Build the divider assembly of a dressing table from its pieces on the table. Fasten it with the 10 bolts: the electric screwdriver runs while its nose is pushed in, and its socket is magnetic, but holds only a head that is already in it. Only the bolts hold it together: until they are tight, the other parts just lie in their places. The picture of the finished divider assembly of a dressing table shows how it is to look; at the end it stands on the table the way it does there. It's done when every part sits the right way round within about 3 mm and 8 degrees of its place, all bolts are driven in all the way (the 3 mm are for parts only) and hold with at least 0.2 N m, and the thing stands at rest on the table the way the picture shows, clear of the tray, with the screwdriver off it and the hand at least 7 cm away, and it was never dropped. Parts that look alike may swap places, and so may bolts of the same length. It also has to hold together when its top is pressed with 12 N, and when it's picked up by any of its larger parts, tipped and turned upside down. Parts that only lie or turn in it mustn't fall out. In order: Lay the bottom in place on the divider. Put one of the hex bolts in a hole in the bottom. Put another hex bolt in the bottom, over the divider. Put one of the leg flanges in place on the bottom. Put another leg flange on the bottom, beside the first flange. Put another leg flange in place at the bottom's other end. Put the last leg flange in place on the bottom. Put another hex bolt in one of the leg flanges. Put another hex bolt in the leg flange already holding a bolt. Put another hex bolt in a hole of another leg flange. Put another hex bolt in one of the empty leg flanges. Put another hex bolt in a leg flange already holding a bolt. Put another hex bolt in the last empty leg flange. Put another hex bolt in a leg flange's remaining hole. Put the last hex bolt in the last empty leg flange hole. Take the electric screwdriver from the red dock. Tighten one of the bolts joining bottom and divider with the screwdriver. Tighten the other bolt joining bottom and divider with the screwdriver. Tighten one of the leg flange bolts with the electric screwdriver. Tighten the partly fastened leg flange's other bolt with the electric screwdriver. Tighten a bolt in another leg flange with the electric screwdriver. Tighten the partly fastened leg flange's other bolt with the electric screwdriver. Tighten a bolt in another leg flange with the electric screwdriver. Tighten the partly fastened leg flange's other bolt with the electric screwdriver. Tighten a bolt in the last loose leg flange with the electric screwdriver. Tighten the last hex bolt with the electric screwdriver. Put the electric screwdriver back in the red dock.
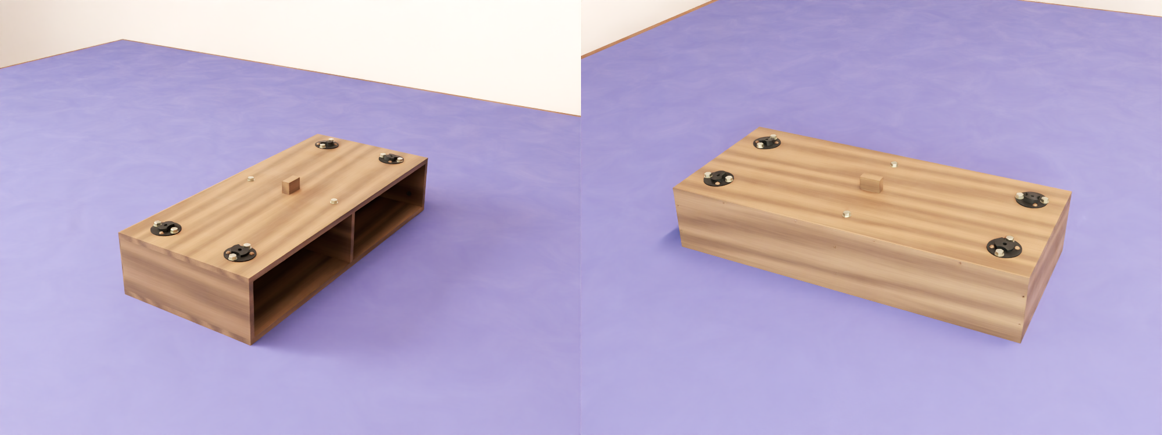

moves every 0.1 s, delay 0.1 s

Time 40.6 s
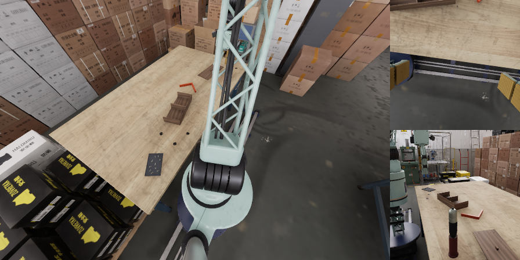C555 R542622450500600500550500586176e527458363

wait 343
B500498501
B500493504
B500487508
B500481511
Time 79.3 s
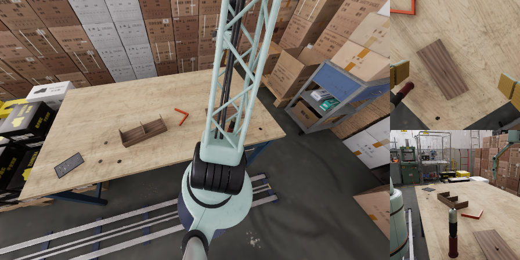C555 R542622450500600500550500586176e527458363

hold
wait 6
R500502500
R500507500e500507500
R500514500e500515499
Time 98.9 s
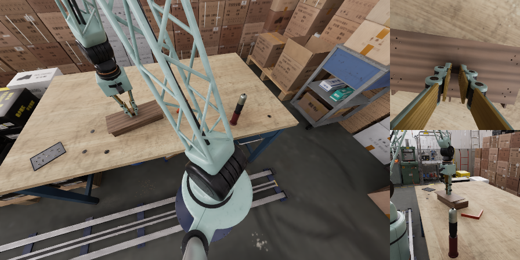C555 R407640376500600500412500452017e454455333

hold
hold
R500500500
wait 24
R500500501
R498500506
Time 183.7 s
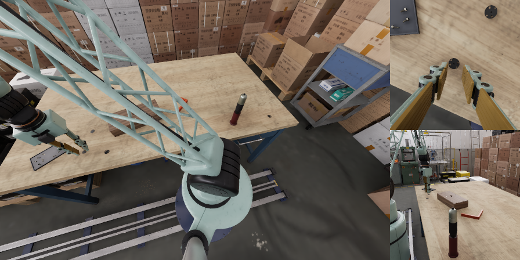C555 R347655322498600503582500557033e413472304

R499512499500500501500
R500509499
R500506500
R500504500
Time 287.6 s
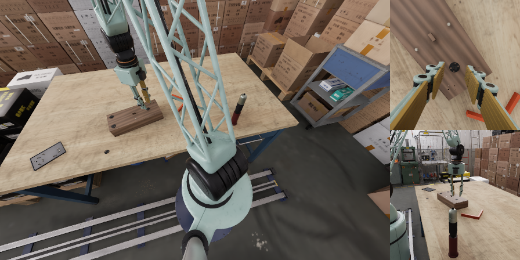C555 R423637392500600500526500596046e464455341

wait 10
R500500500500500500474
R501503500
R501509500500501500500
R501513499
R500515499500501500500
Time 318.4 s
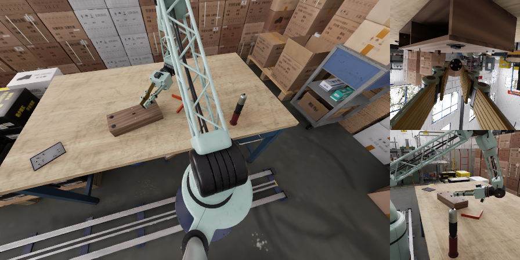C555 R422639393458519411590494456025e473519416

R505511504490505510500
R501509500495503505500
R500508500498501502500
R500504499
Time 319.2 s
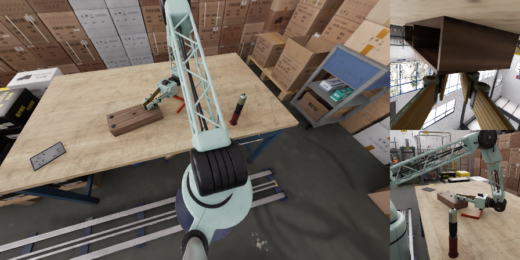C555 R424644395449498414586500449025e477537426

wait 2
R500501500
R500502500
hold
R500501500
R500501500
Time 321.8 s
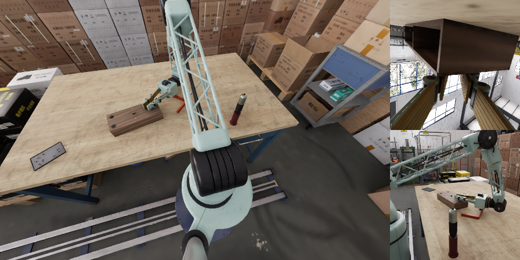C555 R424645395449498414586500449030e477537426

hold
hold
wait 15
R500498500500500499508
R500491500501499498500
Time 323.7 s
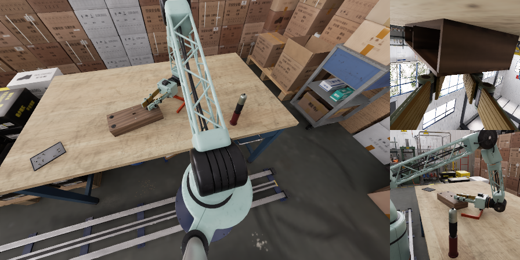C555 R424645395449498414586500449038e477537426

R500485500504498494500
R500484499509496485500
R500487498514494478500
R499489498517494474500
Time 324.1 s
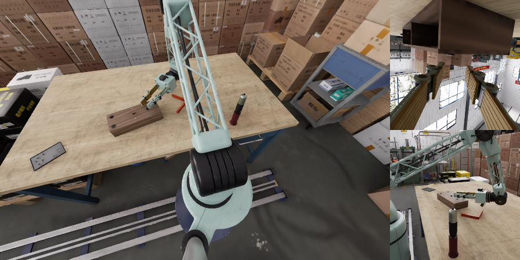C555 R424639395453512413587491452046e477527421

R500492499519496472500
R500493498520498472500
R500494498520500473500
R499496499521501473500
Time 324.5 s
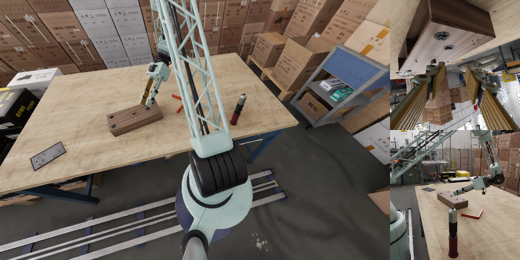C555 R424636394468549419581470450046e473500404

R500496499523503473500
R499497498525505475500
R499498498527508477500
R499500498528510479500
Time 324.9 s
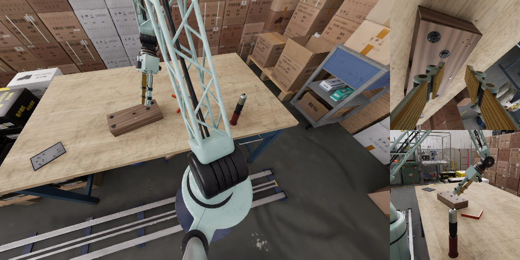C555 R424635393487580441564461434046e467479381

R499500498528512482500
R499501498528513486500
R498502498527513490500
R498504498523513495500
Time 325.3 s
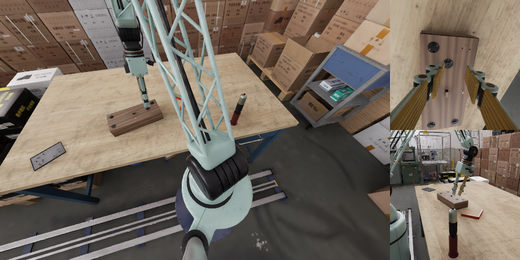C555 R423635392500597476542478412046e464462356

R499506498518511498500
R500505498513508500500
R499504499508506501500
R500503500504503501500
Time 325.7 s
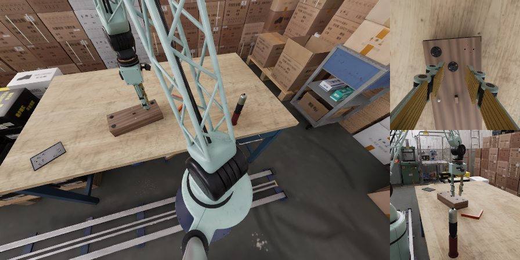C555 R422637392500600499527499404046e464456343

hold
hold
hold
hold
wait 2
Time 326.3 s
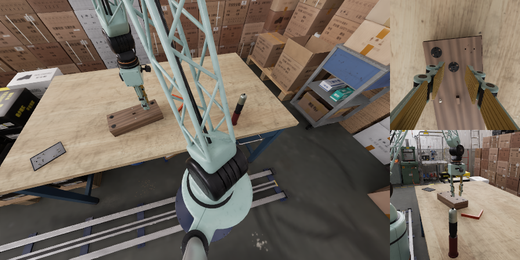C555 R423638392500600501526501403046e464455341

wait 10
R500500500500500500474
R500504501500497500500
R499508502500493500500
R499512502500491500500
R499512501500490500500
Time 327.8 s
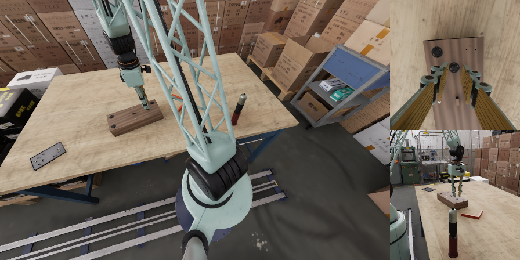C555 R422640392500600501530501405022e463456343

R500511500500493500500
R500508500500496500500
R500506500
R500505501
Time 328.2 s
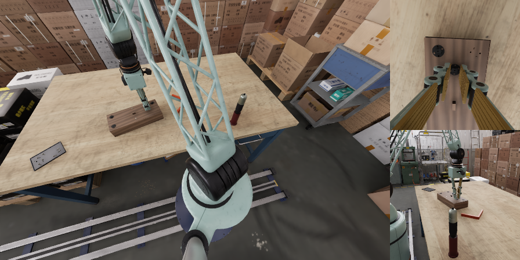C555 R422644392500600500540500408020e461458346

hold
hold
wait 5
R500501500
hold
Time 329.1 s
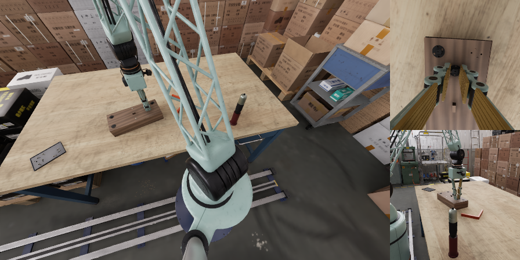C555 R422645393500600500541500409020e460459347

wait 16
R500501500500500500490
R500501500500500500490
R500501500500500500490
R500501500500500500493
hold
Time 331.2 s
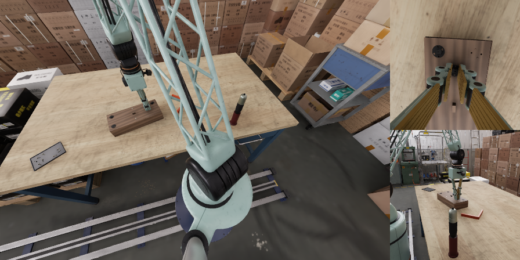C555 R422645393500600500541500409014e460459347

hold
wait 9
R501499500500498500500
R501495500500494500500
R502492499500488500500
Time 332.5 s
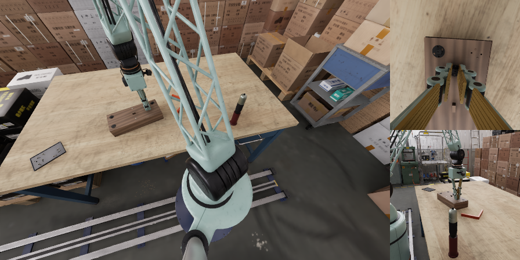C555 R422645392500600500542500409013e460459347

R505493498500478500500
R508496499500470500500
R510497499500466500500
R511497498500466500500
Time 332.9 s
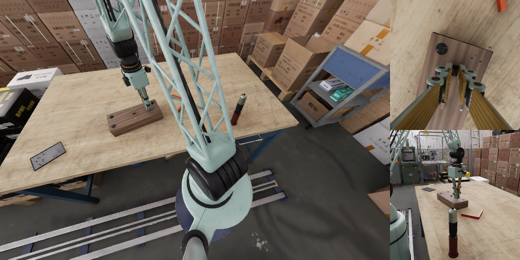C555 R424643392500600501567501426013e463457345

R512498497500465499500
R512499497500464499500
R512501498500464499500
R512501498500465499500
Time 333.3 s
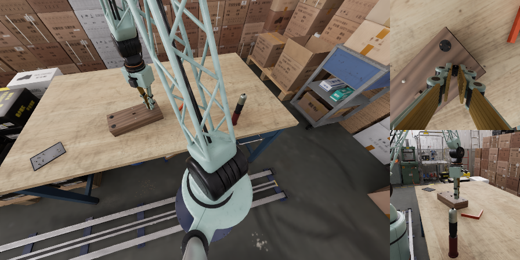C555 R430642391499600500595501469013e466456344

R511501498500466499500
R509501498500469500500
R507501499500474500500
R504502500500481499500
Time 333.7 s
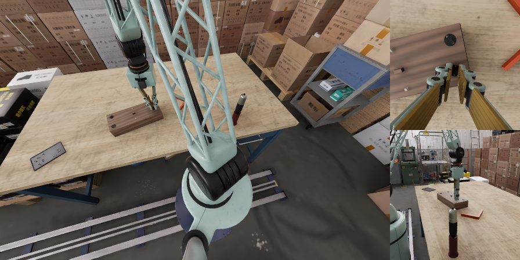C555 R434642390499600500598500518013e468455344

R502503500500488499500
R501504500500494499500
R501502500500497500500
hold
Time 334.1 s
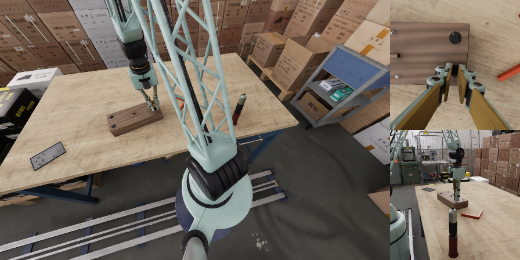C555 R436643390500600500593500538013e467455345

hold
hold
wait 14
R500501498
R501502496
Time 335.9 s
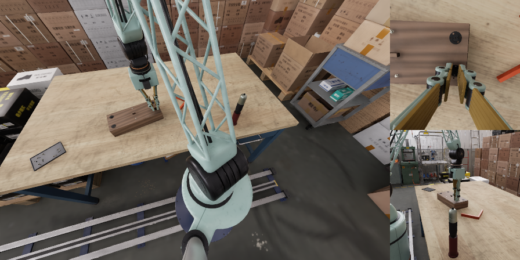C555 R436643390500600500592500539013e468455345

R502502495
R502502495
R501502496
R500502498
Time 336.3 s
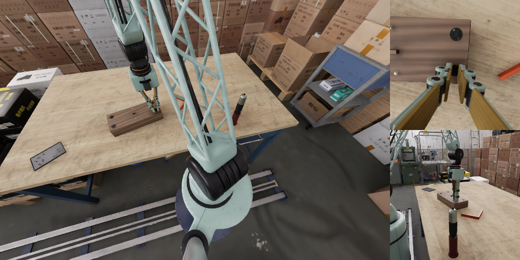C555 R436644388500600500592500539013e467455345

hold
hold
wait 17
R501499501
R501500501
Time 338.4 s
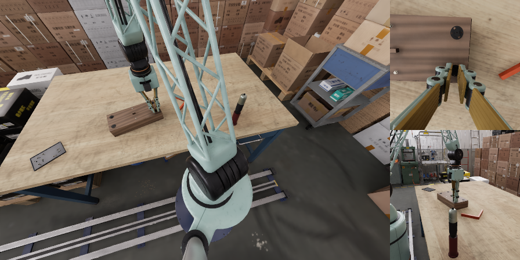C555 R437645388500600500592500539013e467456345

hold
hold
hold
hold
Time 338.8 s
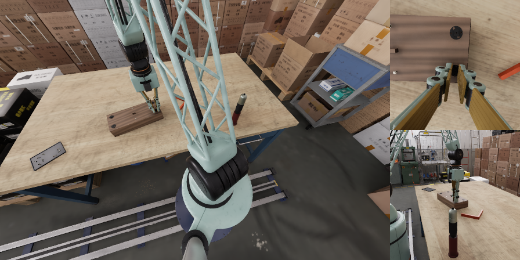C555 R437645388500600500592500539013e467456345

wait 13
R500501500500500500514
R500501500500500500508
hold
R500500500
hold
R500499500
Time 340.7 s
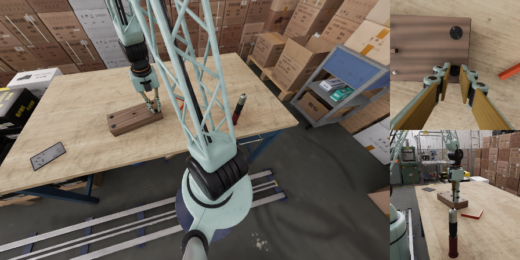C555 R437645388500600500592500539021e467456345

R500498500
hold
hold
hold
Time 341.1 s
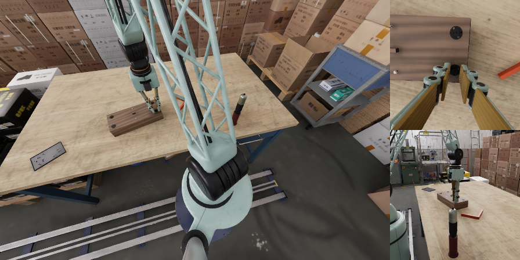C555 R437644388500600500592500539021e468455344

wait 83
R499497500500499500500
R499490500500496500500
R493485499499490500500
R479485496498479500500
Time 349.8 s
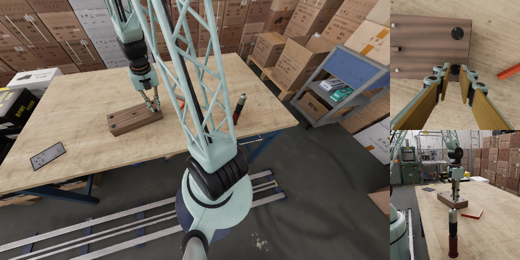C555 R436642388500600500590500543021e468454343

R464490494498470499500
R453493491498467498500
R447495488498468498500
R446497486498470499500
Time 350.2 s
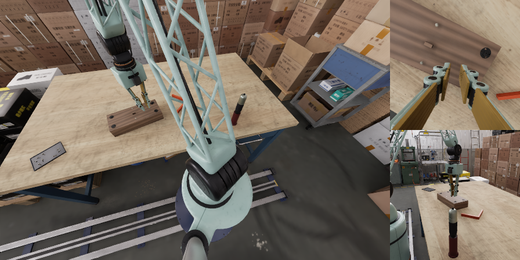C555 R420637385503600498565499576021e463454339

R448497483499472500500
R450497479499472500500
R454497472498471500500
R460499465498471500500
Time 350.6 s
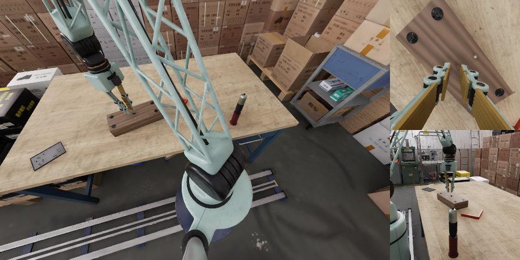C555 R399636378507600499527499596021e449458334

R464501460499470500500
R464500459499470500500
R461500463499471500500
R456500469499472499500
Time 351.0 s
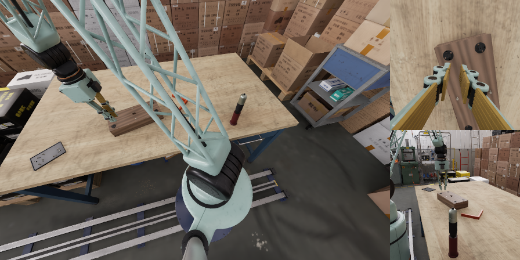C555 R382635362510599502483499598021e439460324

R452501473499472499500
R451502475499472499500
R451503475500473500500
R451502475500473501500
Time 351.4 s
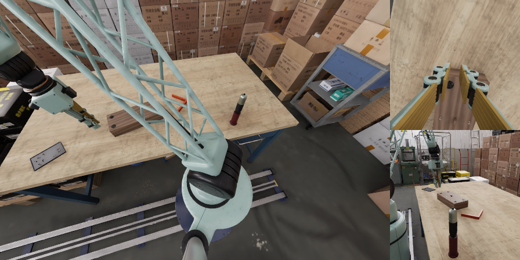C555 R365635351512599506448500586021e427464315

R451502475500472501500
R452502476500472501500
R452505475501472501500
R451506474501472501500
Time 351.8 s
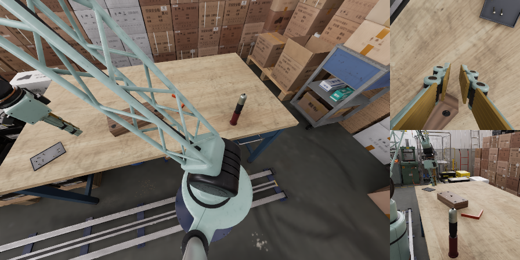C555 R341636339509599512416501553021e416470307

R451508473501472501500
R452510475502471501500
R452512475502470502500
R452512475501469502500
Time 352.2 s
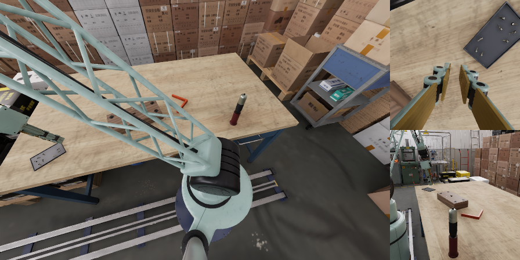C555 R321640328505598518401503514021e405478299

R453513476501468503500
R454516477502467503500
R459518480502468504500
R468519485501471504500
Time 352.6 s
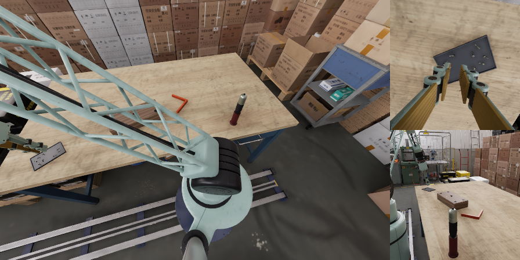C555 R303645319497598520404503473021e395486292

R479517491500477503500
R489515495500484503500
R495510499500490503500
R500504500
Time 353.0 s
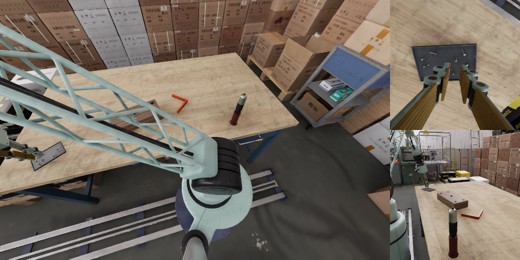C555 R293653314489598519420502441021e391491290

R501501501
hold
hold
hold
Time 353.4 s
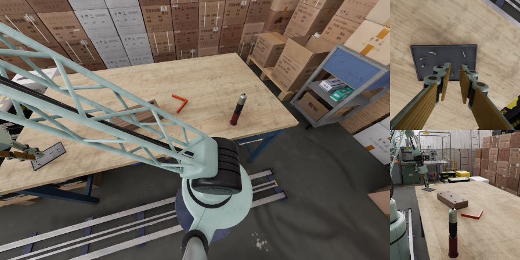C555 R293653314487597519421501439021e391491290

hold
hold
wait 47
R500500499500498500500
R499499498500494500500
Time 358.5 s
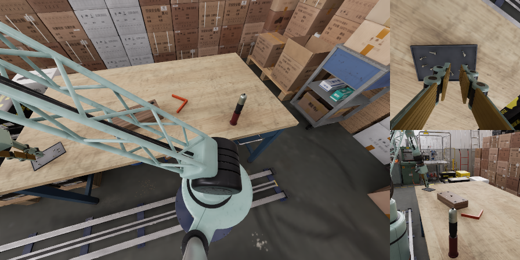C555 R293653314487597518421501439021e391491290

R499499496501488501500
R499499493501481502500
R499499490502477502500
R498499489502475503500
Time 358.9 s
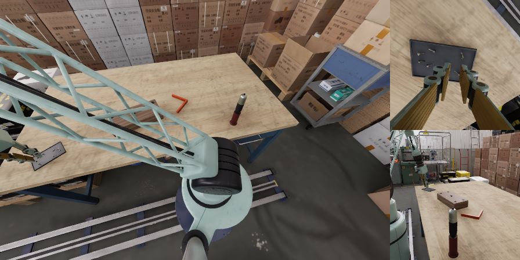C555 R292653312483597517432501427021e392489290

R499501488501475503500
R500501492500479502500
R499501494500484501500
R499501497499489501500
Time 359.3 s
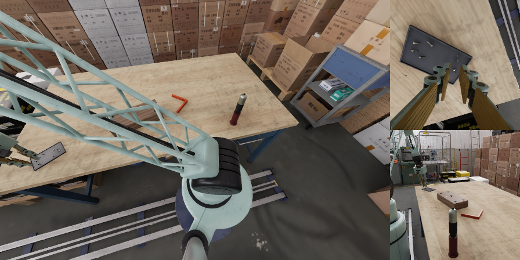C555 R292653307474596512461501408021e395486290

R499501498499493501500
R500501500
hold
hold
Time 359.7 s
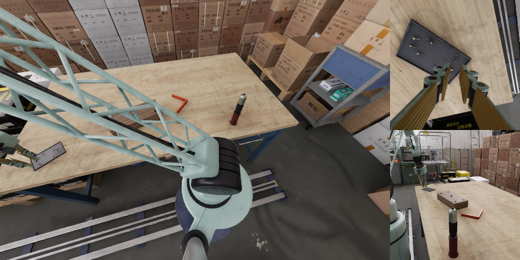C555 R292653306472596509472501404021e396486291

hold
hold
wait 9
R500501500500500500490
R501505500500501500500
